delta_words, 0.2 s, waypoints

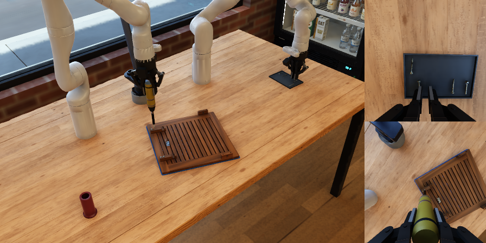R -159 779 1238, 3 100 1, 97 -2 -25, 33. L 528 972 1636, -1 100 3, -57 -3 82, 11. Camera 1770, -2 61 80, 100 4 0

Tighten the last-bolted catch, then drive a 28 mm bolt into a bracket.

R left 1 down 2 tipaway 0 close 10 L right 0 tipaway 0
